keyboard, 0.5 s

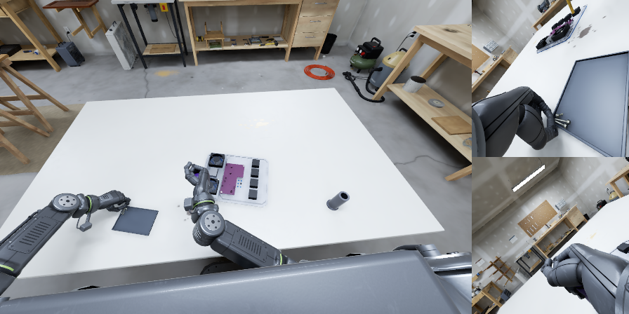R -160 451 283, -82 9 56, 56 -1 83, 0, tips 29 55 86, 17 33 56, 4 30 58, -7 25 57, -17 24 54. L -459 689 243, 0 100 0, -66 0 -75, 0, tips 14 -35 90, 16 -42 91, 6 -37 53, -9 -36 47, -18 -36 43. Base. Head -6 54. Camera 1455, 0 81 59, 100 0 0

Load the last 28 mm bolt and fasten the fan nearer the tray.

R> thumb 0 0 -1 L> d3 f1 s3
